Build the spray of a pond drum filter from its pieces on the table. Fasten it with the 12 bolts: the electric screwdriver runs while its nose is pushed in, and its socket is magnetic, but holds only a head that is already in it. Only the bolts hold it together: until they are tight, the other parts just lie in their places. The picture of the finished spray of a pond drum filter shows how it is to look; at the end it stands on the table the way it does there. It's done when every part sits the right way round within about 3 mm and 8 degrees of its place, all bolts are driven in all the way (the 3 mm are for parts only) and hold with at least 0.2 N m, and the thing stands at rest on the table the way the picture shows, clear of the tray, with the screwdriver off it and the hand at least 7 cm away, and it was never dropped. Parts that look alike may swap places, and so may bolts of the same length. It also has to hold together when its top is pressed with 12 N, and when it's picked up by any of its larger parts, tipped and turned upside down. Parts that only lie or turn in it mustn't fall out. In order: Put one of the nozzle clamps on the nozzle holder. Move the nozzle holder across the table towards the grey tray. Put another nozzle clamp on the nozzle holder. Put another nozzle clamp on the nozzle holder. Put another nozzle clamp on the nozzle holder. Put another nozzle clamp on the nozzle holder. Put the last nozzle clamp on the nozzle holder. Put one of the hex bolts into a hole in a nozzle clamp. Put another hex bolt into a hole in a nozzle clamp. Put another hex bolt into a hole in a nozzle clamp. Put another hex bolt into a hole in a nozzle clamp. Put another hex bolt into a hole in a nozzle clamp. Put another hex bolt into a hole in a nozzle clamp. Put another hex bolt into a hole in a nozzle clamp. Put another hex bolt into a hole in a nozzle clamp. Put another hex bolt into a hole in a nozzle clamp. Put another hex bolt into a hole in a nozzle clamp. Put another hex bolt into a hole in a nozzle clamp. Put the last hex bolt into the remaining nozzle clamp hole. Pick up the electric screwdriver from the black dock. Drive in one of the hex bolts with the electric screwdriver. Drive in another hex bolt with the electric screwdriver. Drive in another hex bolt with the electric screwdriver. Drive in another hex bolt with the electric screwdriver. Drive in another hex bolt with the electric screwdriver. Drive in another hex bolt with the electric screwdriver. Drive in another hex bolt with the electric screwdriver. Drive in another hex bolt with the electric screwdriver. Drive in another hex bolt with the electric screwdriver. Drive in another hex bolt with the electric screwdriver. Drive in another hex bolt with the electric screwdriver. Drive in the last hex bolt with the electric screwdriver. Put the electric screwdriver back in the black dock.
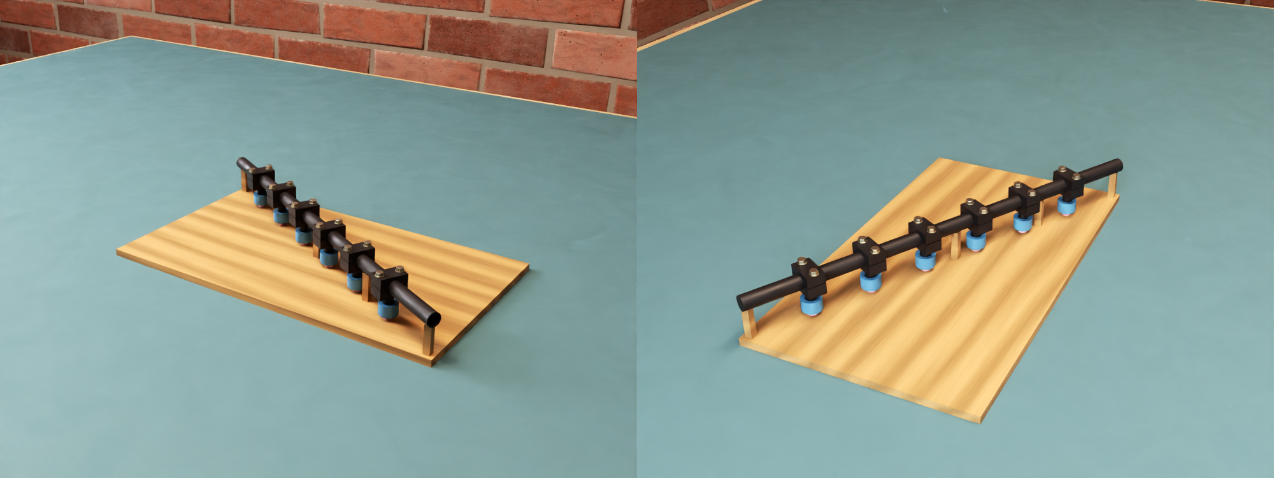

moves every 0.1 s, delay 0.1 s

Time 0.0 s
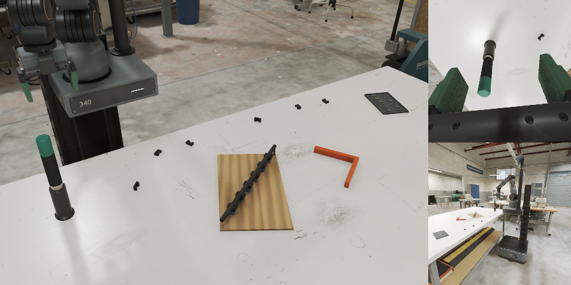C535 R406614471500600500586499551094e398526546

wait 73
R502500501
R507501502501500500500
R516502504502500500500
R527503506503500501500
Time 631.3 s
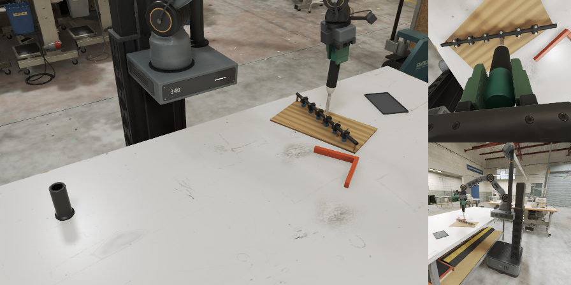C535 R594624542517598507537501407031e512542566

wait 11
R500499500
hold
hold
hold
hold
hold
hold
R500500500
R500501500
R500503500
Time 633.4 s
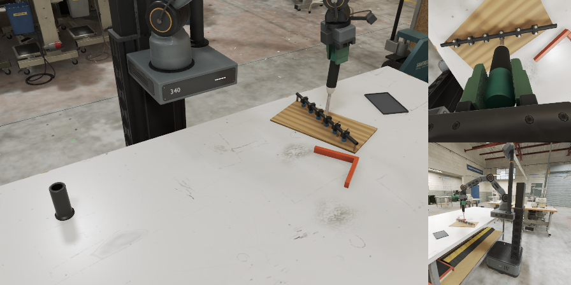C535 R594624543517598507537501407031e512542566

R500503500
R500503500
R500503500
R500503500
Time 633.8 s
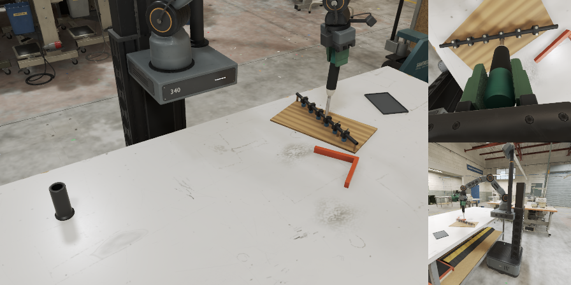C535 R594626543517598507537501407031e513543566

R500502500
R500503500
hold
R500499500
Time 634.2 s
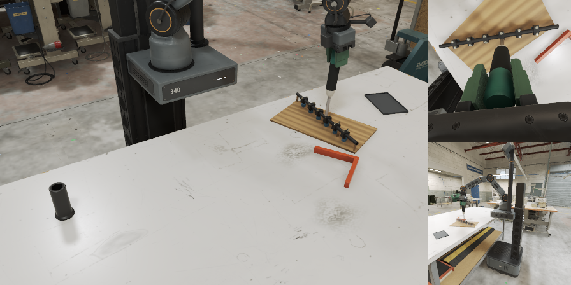C535 R594626543517598508537501407031e513543566

hold
hold
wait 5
R499502500
R499503500
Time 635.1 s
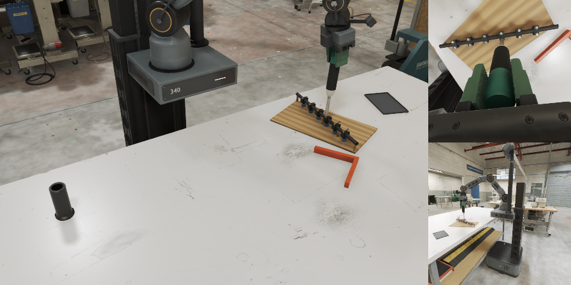C535 R594626543517598507537501407031e513543566

R500504500
hold
R500503500
R500503500
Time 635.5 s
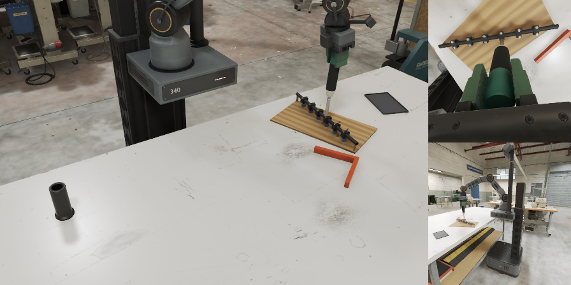C535 R594627543517598507537500407031e513543566

hold
hold
hold
hold
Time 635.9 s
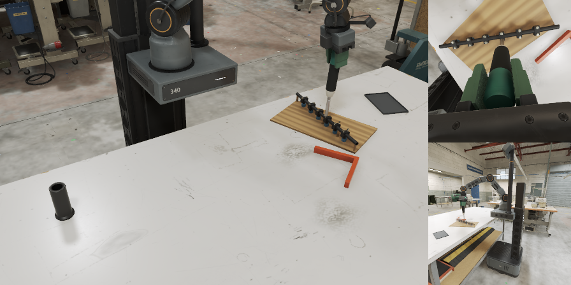C535 R594627543517598508537501407031e513543566

hold
R500503500
hold
R500504500
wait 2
R500504499
